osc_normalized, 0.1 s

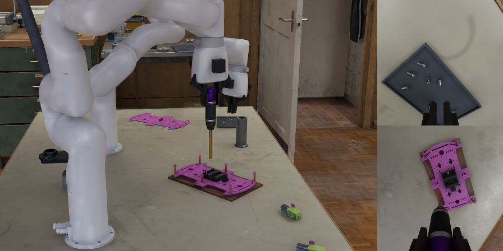R 400 -58 291, 1 -1 -100, 92 40 0, 31. L 573 609 68, -12 -11 -99, 70 -71 -1, 8. Camera 208 -1636 709, 8 95 -30, 100 -8 0

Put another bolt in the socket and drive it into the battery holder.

[0.000, -0.001, 0.000, 0.000, 0.000, 0.000, 0.58, 0.002, 0.004, -0.020, 0.000, 0.000, 0.000, 0.80]
